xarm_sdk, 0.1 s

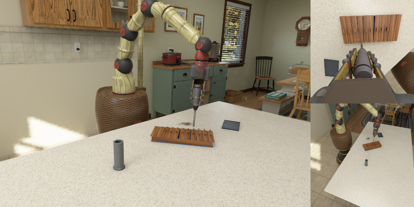R 628 63 191, -6 -2 -100, -78 -62 6, 32. Base. Camera 1313 -823 474, -72 64 -27, 66 76 2
arm.set_servo_cartesian([627.8, 63.1, 190.7, 176.8, 1.1, -51.3])
arm.set_gripper_position(204)
base.move(0.0, 0.0, 0.0)

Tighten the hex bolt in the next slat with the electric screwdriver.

arm.set_servo_cartesian([623.8, 62.3, 190.2, 178.7, 1.2, -51.3])
arm.set_gripper_position(0)
